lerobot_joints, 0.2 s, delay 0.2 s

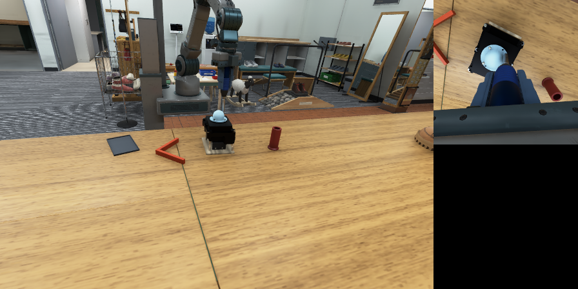R joints 67 23 -22 93 9 66 -25, 113 -506 252, -1 0 -100, 91 41 -1, 33. Torso joints 454. Base. Camera -184 -1333 458, 28 84 -47, 95 -29 6
{"j1.pos": 67.4, "j2.pos": 22.6, "j3.pos": -21.6, "j4.pos": 92.7, "j5.pos": 8.6, "j6.pos": 66.4, "j7.pos": -25.0, "grip.pos": 30, "t1.pos": 453.8, "forward.pos": 0.0, "left.pos": 0.0, "turn_left.pos": 0.0}

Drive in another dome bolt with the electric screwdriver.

{"j1.pos": 67.4, "j2.pos": 22.4, "j3.pos": -21.6, "j4.pos": 92.9, "j5.pos": 8.6, "j6.pos": 66.4, "j7.pos": -24.9, "grip.pos": 0, "t1.pos": 453.7, "forward.pos": 0.1, "left.pos": -0.1, "turn_left.pos": 0.0}
